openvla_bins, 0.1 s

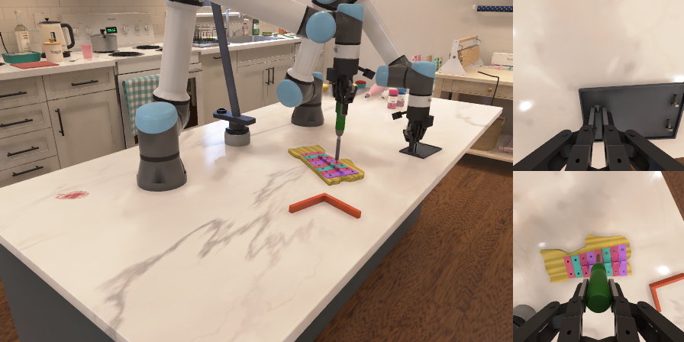R 268 -203 1253, -1 92 39, 24 38 -89, 29. L 575 -92 1461, 1 93 37, 78 -24 58, 8. Camera 516, 1 -92 -39

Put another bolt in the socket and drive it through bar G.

128 128 128 128 128 128 0 128 128 128 128 128 128 27
